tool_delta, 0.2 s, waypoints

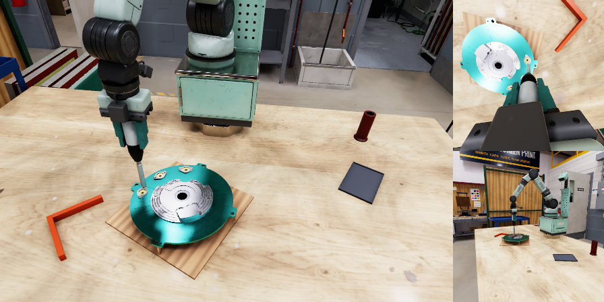R -198 397 526, 0 100 1, -99 0 13, 35. Camera 600, 2 62 78, 100 -3 0

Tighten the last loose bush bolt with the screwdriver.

R499500502500500500465
